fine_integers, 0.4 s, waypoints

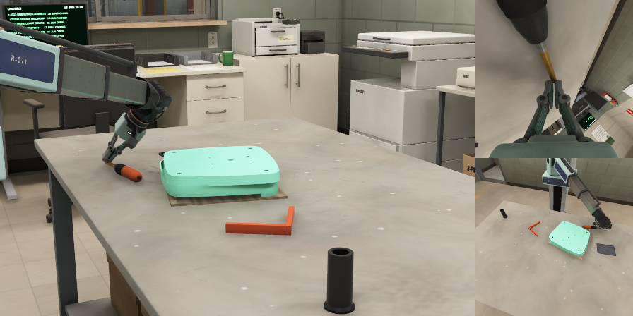R 500 624 28, -49 43 -76, -83 4 56, 2. Base. Camera 43 -1250 473, 40 88 -23, 91 -42 -1
50045,62388,2790,18252,-21848,-10434,176,0,0,0

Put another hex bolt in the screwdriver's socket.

49723,62062,3096,20969,-23100,-8943,42,4,1,0
